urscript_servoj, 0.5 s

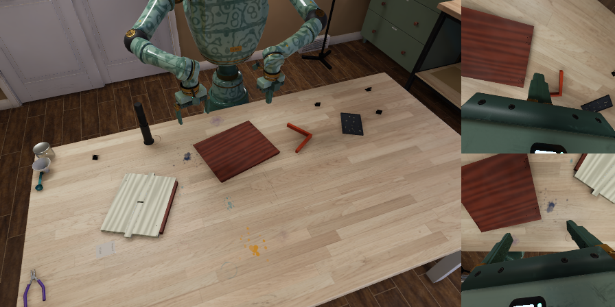R joints 65 46 -66 85 -145 111 -14, 509 -303 226, 0 0 -100, 23 -97 0, 110. L joints 73 15 -89 81 102 -100 111, 469 40 182, 0 -1 -100, -23 97 -1, 0. Torso joints 420. Base. Camera 1438 -450 1030, -64 20 -74, 32 95 -1
servoj([1.1407, 0.8005, -1.1526, 1.4912, -2.5382, 1.9373, -0.2489]) # right
rq_move(0) # right
servoj([1.2812, 0.2604, -1.5493, 1.4215, 1.7744, -1.7373, 1.9438]) # left
rq_move(255) # left
set_torso([0.420])
set_base([0.000, 0.000, 0.0000])

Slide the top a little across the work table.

servoj([1.3534, 0.8815, -1.2812, 1.6070, -2.4171, 1.9767, -0.1931]) # right
servoj([1.4793, 0.2898, -1.6241, 1.5436, 1.9341, -1.7594, 2.0452]) # left
set_torso([0.363])
